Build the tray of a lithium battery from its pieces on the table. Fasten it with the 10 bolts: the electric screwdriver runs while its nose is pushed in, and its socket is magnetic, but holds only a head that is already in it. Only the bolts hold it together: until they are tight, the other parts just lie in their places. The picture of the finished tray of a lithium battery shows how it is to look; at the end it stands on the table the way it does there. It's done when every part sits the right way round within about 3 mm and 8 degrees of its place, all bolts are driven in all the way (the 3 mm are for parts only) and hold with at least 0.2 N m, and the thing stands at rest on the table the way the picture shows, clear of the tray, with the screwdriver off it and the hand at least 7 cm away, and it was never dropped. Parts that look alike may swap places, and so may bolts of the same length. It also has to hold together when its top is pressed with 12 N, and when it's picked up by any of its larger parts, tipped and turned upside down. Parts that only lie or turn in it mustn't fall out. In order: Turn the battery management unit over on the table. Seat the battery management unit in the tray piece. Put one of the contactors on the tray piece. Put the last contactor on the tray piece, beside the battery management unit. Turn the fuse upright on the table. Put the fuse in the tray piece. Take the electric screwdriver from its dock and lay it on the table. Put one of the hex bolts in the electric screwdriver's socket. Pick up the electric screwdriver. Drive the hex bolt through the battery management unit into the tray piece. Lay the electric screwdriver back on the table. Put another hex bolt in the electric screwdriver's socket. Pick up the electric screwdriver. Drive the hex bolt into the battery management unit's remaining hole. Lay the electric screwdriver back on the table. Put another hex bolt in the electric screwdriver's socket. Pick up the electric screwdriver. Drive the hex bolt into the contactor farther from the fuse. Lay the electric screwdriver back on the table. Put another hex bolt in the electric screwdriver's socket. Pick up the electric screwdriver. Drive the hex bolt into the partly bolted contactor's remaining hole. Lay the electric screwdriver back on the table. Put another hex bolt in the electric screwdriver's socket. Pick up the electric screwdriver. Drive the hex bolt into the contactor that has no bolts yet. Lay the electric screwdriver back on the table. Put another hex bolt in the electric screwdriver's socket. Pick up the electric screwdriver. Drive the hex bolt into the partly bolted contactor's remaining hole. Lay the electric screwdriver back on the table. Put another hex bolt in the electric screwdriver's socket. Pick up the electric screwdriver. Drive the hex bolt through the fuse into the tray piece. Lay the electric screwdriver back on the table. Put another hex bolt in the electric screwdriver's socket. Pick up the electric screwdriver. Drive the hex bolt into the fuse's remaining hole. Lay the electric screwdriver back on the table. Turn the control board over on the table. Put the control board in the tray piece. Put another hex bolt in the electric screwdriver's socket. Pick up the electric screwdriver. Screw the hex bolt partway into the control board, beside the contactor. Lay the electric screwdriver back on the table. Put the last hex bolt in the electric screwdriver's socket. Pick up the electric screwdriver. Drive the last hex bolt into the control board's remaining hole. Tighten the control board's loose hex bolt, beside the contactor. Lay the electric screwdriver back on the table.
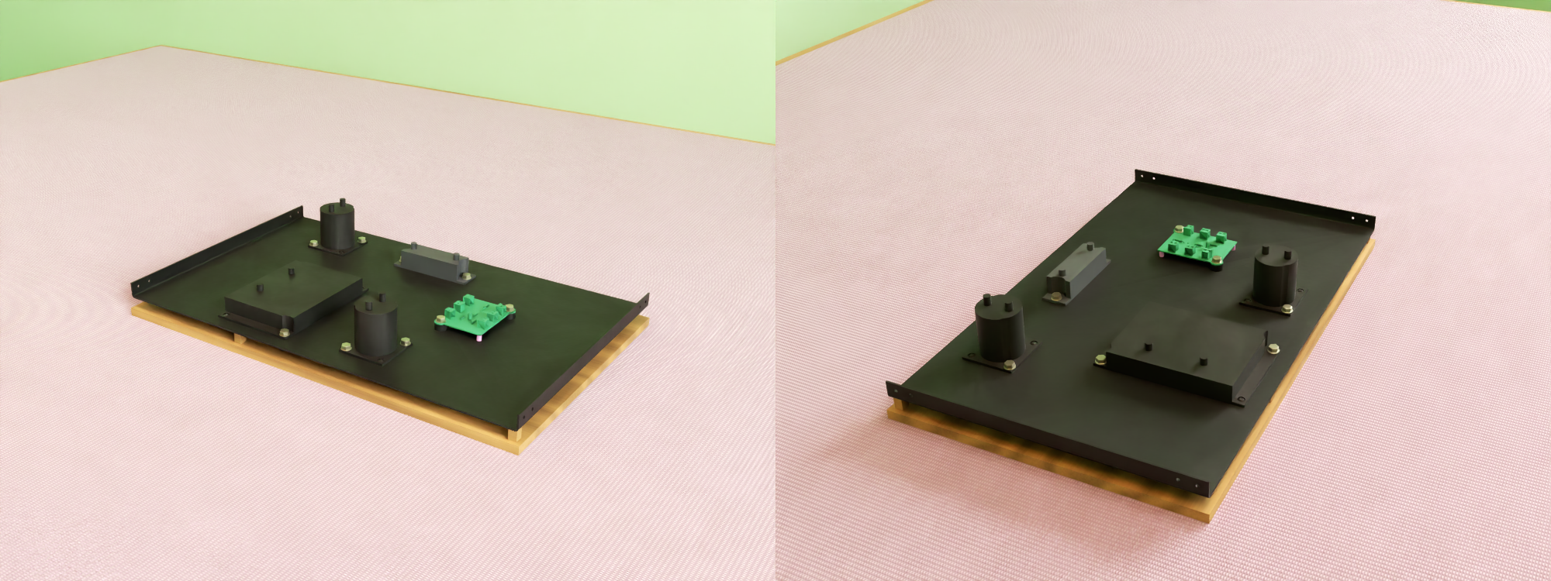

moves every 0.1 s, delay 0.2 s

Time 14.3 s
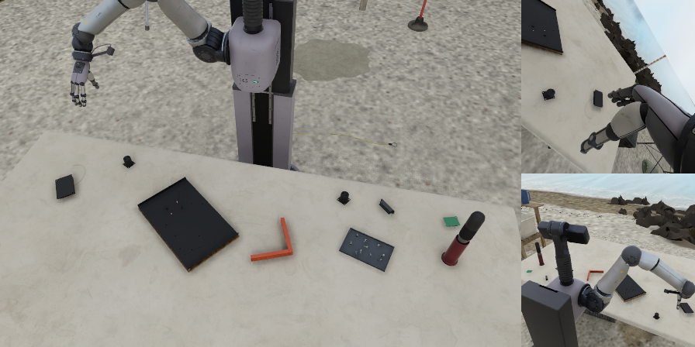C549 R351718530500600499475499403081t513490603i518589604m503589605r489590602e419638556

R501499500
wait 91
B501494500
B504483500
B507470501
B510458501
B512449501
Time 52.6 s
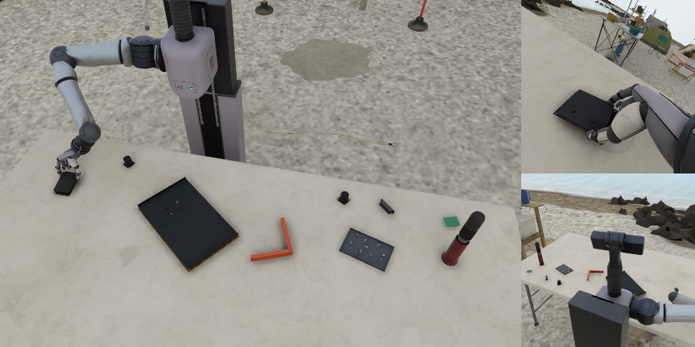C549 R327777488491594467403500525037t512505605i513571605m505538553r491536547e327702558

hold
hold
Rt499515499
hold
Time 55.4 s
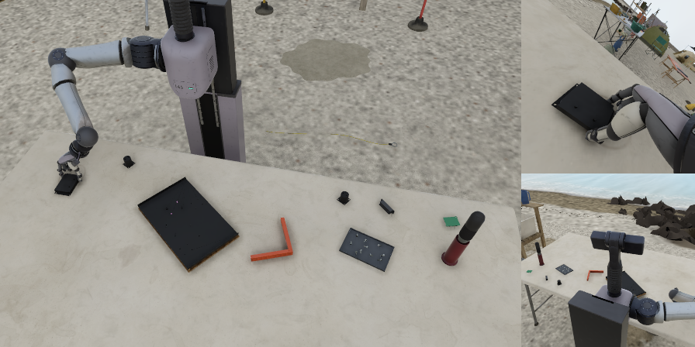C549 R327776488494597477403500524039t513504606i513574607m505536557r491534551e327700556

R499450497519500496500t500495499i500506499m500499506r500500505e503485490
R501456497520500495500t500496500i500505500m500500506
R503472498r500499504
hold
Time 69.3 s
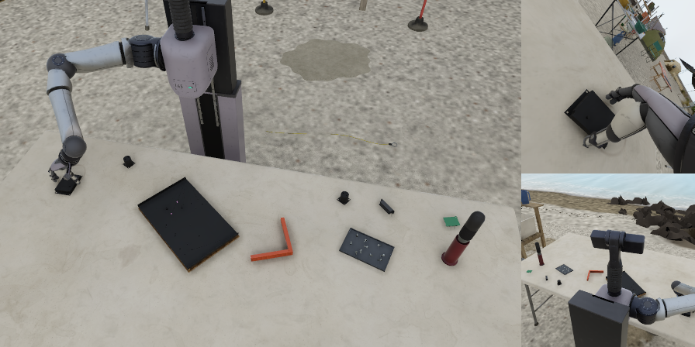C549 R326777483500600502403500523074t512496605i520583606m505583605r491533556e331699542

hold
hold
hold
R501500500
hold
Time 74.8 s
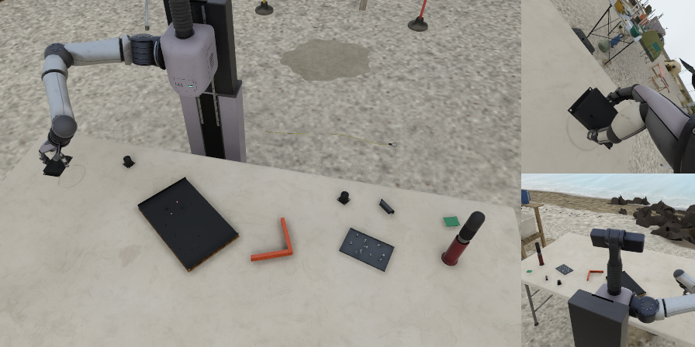C549 R328753482501600501403500523055t512506605i519573606m505573605r491536547e333692546

B503536500
R501499500 B503542500
B503548500
B503553500
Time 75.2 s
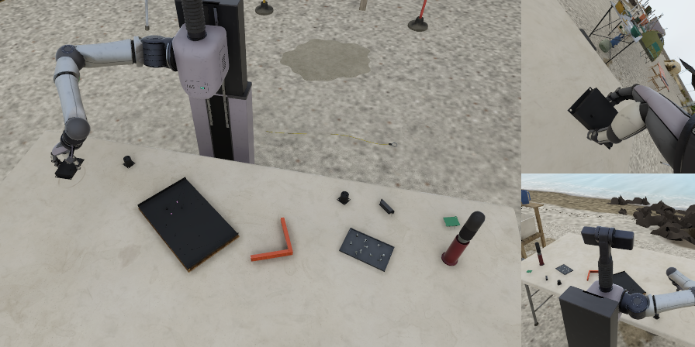C549 R341753478500600501403500523055t512506605i519573606m505573605r491536547e348692542

B504557500
B504560500
B504564500
Ri500492500 B504567500
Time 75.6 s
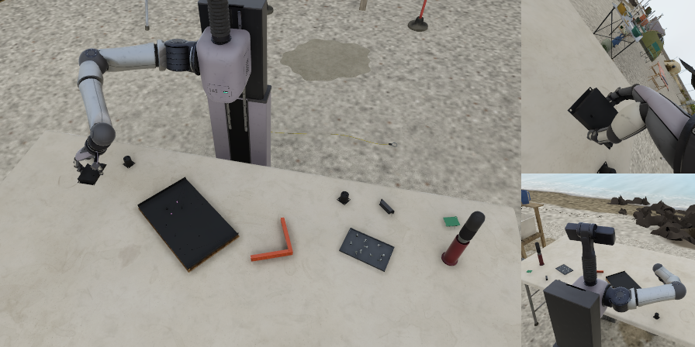C549 R364753471500600501403500523055t512506605i519573606m505573605r491536547e372692535

B505569500
B505570500
B505571499
B505572499
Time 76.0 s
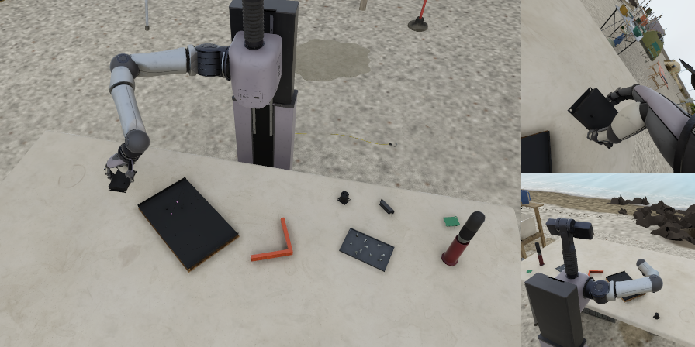C549 R393753462500600501403500523055t512506605i520573606m505573605r491536547e401692526

B505571500
B504569500
B504567500
B504564500
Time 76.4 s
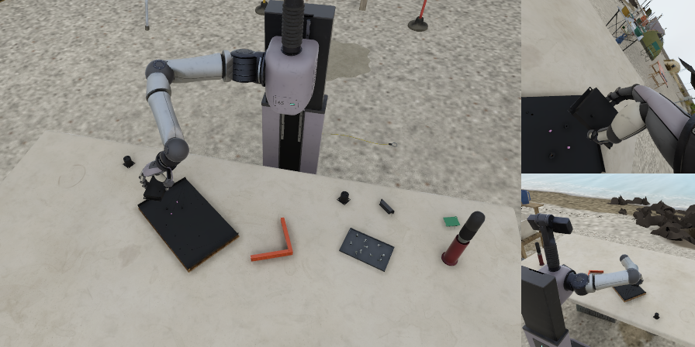C549 R423753453500600502403500523055t512506605i520573606m505573605r491536547e430692517

B504561500
B504557500
B504553500
B503548500
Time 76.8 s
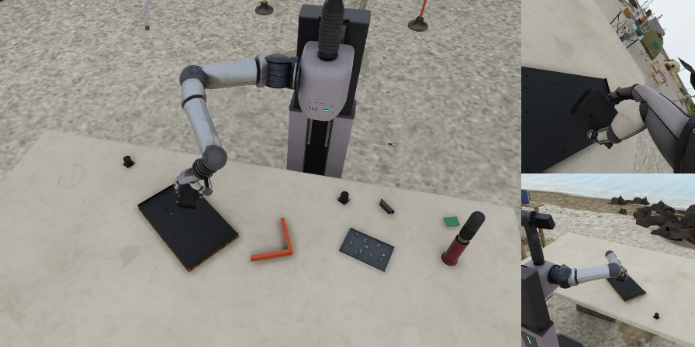C549 R450753445500600502403500523055t512506605i520573606m505573605r491536547e456692509

B503542500
B502536500
B502530500
B502523500
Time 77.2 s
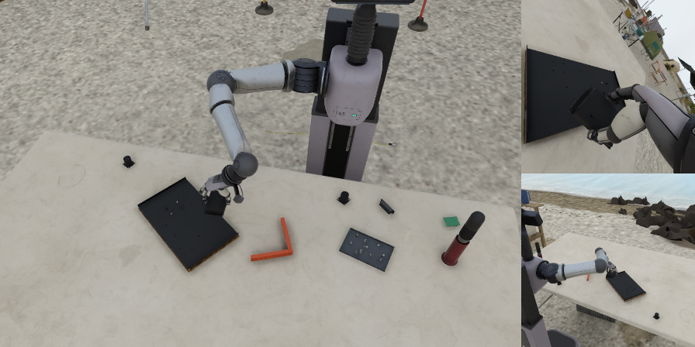C549 R469752438500600502403500523055t512506605i520573606m505573605r491536547e475692503

B501517500
B500510500
hold
hold
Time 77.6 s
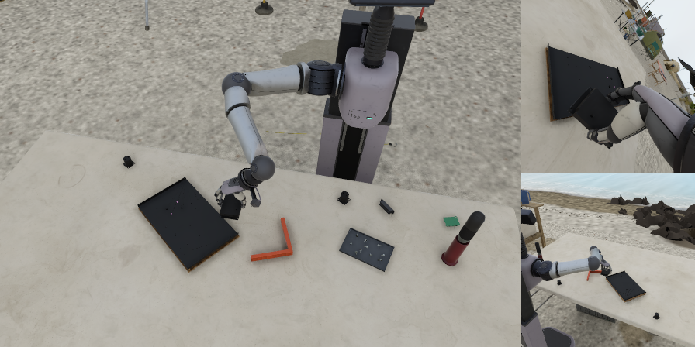C549 R478753436500600502403500523055t512506605i520573606m505573605r491536547e482692501

hold
hold
hold
hold
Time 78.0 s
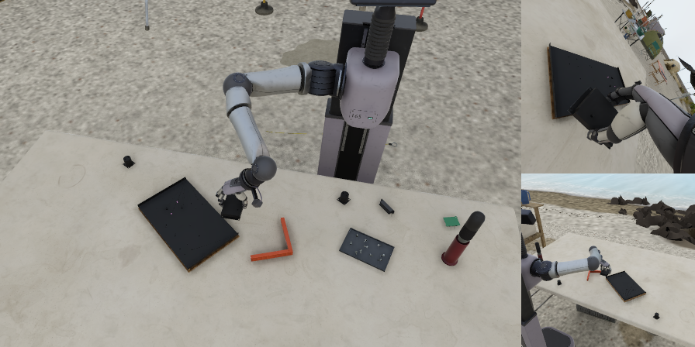C549 R478753436501600501403500523055t512506605i520573606m505573605r491536547e482692501

hold
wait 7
R496499501500503500500
R482500502500513500500
R468501504500524500500
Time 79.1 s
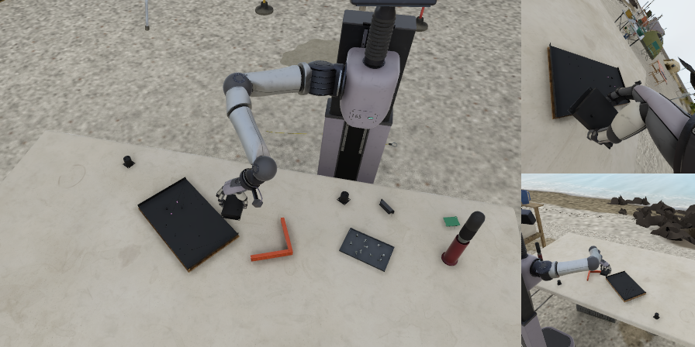C549 R478753436500600501403500523055t512506605i520573606m505573605r491536547e482692501

R459503504500531500500
R457504503500533501500
R459507503500531501500
R464511503500528501500m500490498
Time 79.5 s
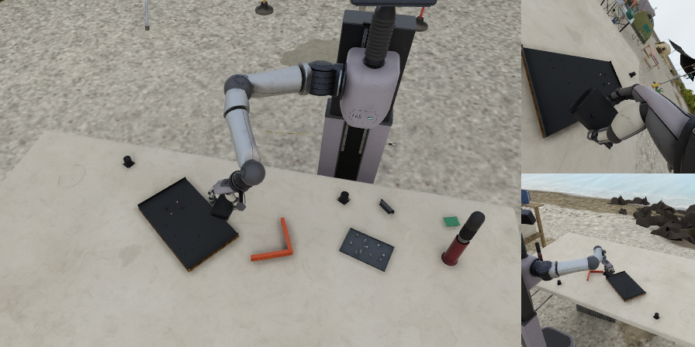C549 R467754436501600501413500549055t512506605i520573606m505573605r491536547e484693497

R470516504500523501500
R477517504500517501500
R487512503500510501500t501518499
hold
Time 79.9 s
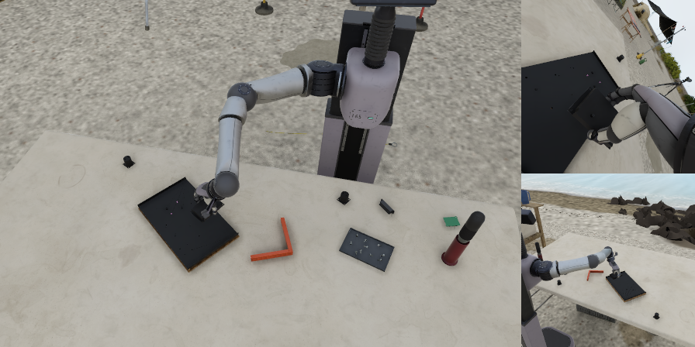C549 R455758437501600502433500574055t512506605i520573606m505573605r491536547e487696489

hold
hold
hold
hold
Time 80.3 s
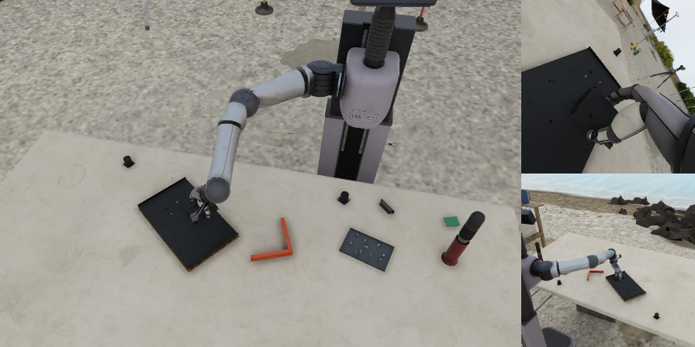C549 R453761437501600502438499578055t512506605i520573606m505573605r491536547e487697488

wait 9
Rt502518499
hold
hold
Rm500491499
hold
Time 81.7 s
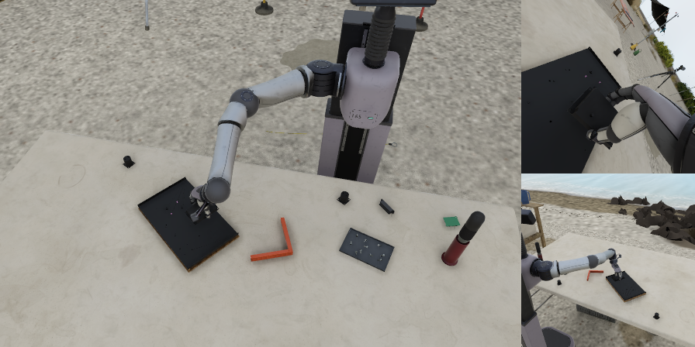C549 R453761437501600502438499578055t513505605i520573606m505573605r491536547e487697488

hold
Rt500518498i499492499
hold
hold
